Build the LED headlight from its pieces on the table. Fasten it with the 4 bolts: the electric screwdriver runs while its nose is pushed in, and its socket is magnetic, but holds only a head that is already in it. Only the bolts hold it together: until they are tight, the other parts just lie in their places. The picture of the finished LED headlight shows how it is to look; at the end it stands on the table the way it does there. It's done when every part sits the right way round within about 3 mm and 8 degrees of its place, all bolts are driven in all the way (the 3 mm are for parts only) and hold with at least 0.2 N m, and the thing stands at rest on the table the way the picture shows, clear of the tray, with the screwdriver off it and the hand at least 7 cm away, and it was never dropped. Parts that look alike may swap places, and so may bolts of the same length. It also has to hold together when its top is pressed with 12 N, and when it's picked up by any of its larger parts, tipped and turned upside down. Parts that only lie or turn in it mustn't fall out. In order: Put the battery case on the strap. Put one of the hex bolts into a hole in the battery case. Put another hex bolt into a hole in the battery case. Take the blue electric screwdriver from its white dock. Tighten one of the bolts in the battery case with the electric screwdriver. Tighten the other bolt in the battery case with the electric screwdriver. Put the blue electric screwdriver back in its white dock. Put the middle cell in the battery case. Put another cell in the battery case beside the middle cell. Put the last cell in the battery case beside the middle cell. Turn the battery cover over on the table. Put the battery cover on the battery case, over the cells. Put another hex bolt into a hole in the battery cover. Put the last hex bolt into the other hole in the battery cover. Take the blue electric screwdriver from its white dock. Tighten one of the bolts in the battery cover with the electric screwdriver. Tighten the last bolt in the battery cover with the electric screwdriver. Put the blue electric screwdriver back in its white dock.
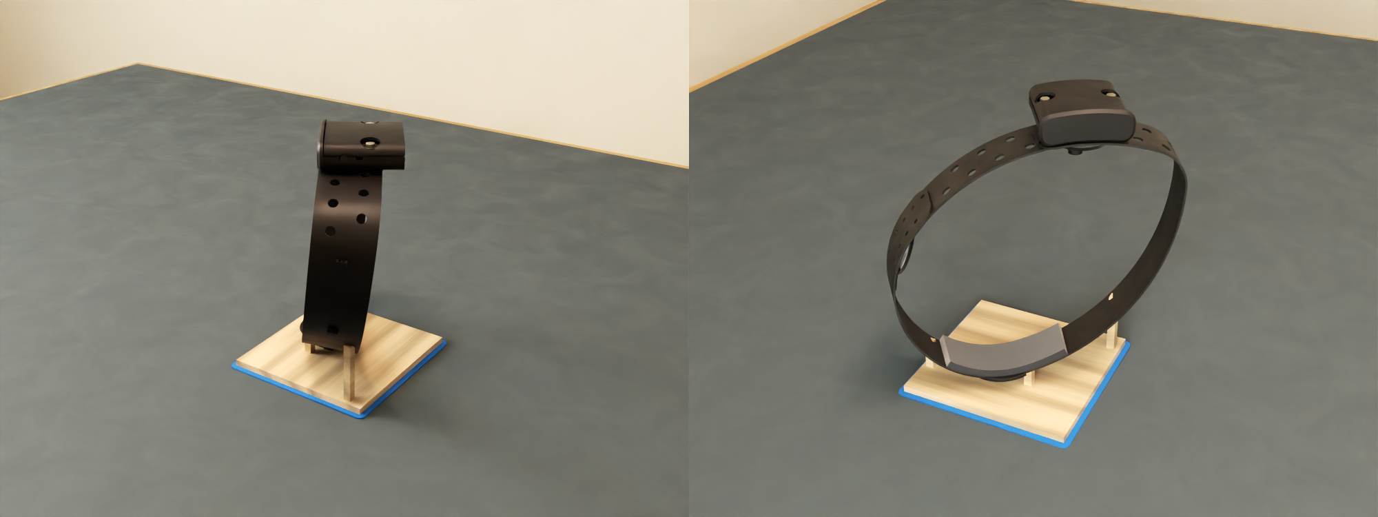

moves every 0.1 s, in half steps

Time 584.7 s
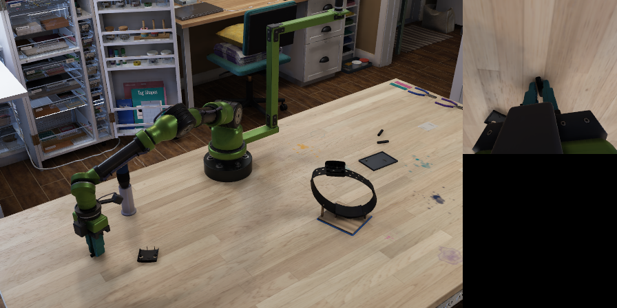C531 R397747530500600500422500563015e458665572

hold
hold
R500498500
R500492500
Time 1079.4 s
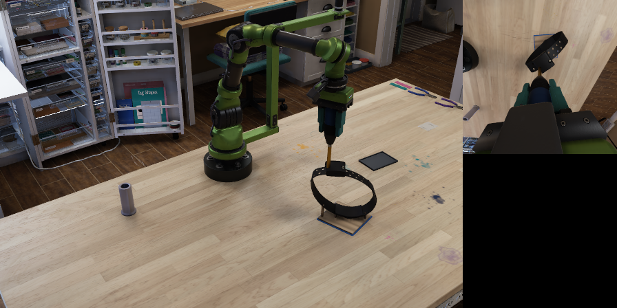C531 R561672562501600500583499445038e503621614

hold
hold
R500508500
hold
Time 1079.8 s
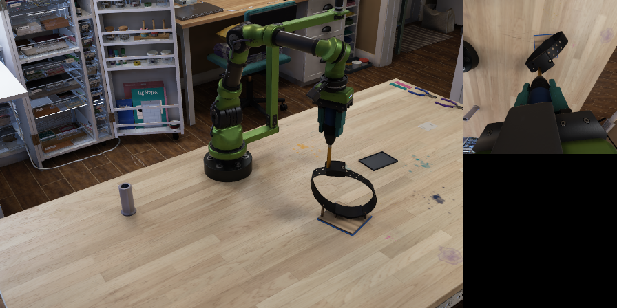C531 R561672562501600500583499445038e503621614

hold
hold
hold
R500508500
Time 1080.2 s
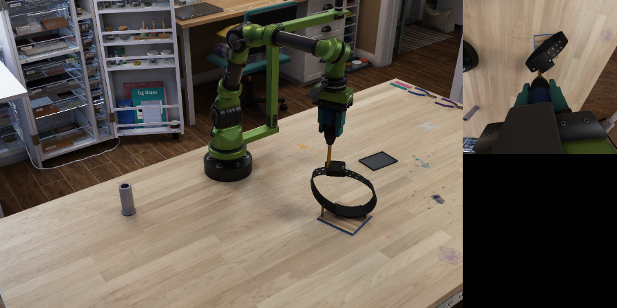C531 R561672562501600500583499445038e503621614

hold
hold
hold
hold
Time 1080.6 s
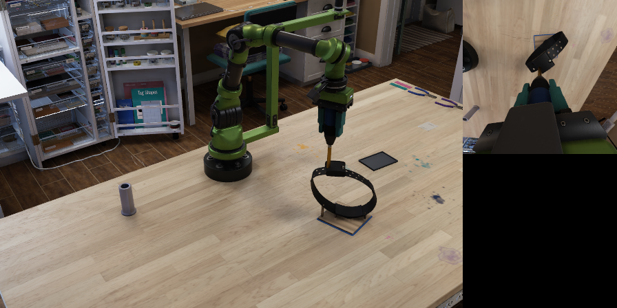C531 R561672562501600500584499445038e503621614

hold
R500508500
hold
hold
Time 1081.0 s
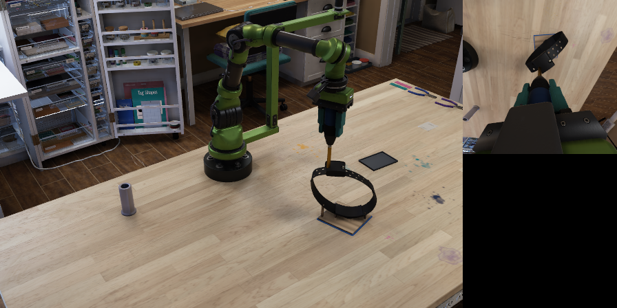C531 R561672562501600500583499445038e503621614

R500508500
hold
hold
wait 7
Re508500507
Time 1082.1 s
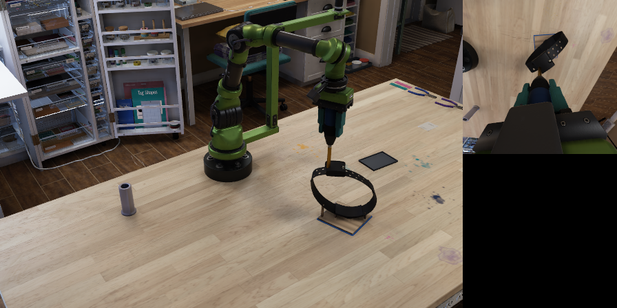C531 R561672562501600500583499445038e503621614

hold
hold
R500504500
R499502498
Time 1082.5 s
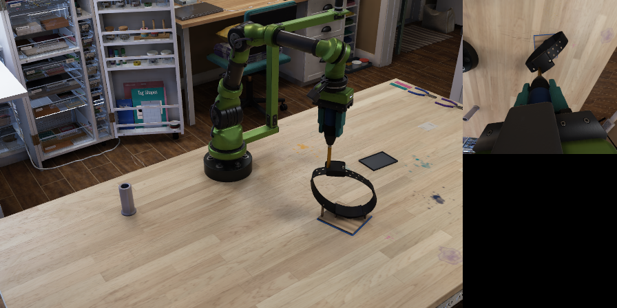C531 R561672562501600500583499445038e504621615

R499502498
R497500495504500498500
R491500491509500491500
R485502487513500485500
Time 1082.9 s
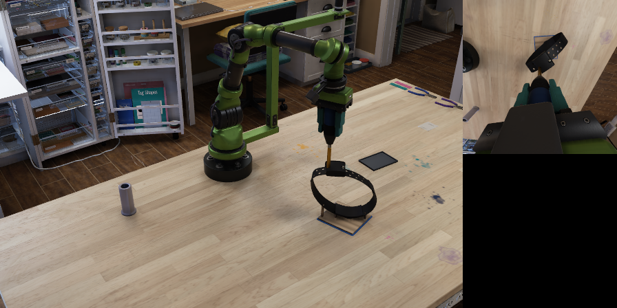C531 R560672561504600504583499445038e503621614

R480504485515500480500
R479506484517500476500
R475506481519500475500
R475508481519500475500
